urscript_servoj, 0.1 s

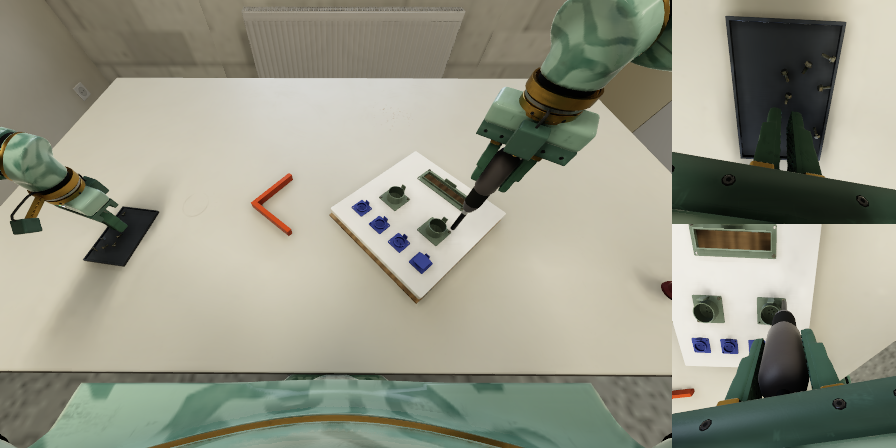R joints 121 57 -102 119 -114 108 -119, 447 -252 211, 0 -1 -100, -57 -82 0, 34. L joints 127 68 -148 89 -96 65 156, 468 501 31, 1 0 -100, 32 95 0, 8. Torso joints 245. Base. Head 0 58. Camera 176 0 504, 53 0 -85, 0 -100 0
servoj([2.1057, 0.9945, -1.7718, 2.0733, -1.9847, 1.8878, -2.0761]) # right
rq_move(176) # right
servoj([2.2107, 1.1893, -2.5790, 1.5477, -1.6757, 1.1393, 2.7175]) # left
rq_move(237) # left
set_torso([0.245])
set_base([0.000, 0.000, 0.0000])
set_head([0.0002, 1.0129])

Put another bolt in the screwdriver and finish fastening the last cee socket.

servoj([2.1090, 0.9941, -1.7707, 2.0741, -1.9838, 1.8912, -2.0767]) # right
rq_move(255) # right
servoj([2.1687, 1.2128, -2.5308, 1.5498, -1.7095, 1.1554, 2.6892]) # left
rq_move(234) # left
